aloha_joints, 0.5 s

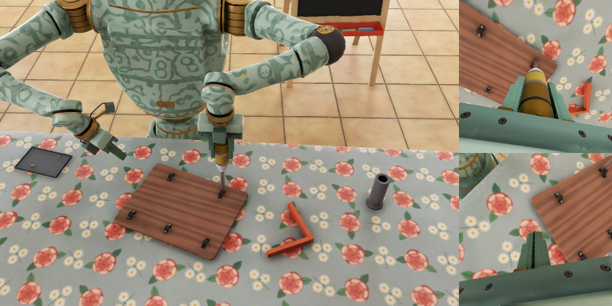R joints 91 45 -97 115 118 -70 119, 405 -84 102, -18 46 -87, 61 74 27, 2. L joints 114 50 -106 119 123 -97 97, 445 213 169, 1 1 -100, 0 100 1, 37. Torso joints 260. Base. Camera 1279 308 1012, -70 -6 -71, -8 100 -1
[1.987, 0.878, -1.847, 2.084, 2.140, -1.689, 1.696, 0.34, 1.592, 0.779, -1.685, 2.007, 2.068, -1.214, 2.080, 0.01, 0.260, 0.000, 0.000, 0.000]

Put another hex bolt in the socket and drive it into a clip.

[1.986, 0.880, -1.848, 2.087, 2.137, -1.683, 1.695, 0.24, 1.526, 0.452, -1.685, 1.548, 2.215, -1.092, 2.388, 0.00, 0.260, 0.000, 0.000, 0.000]
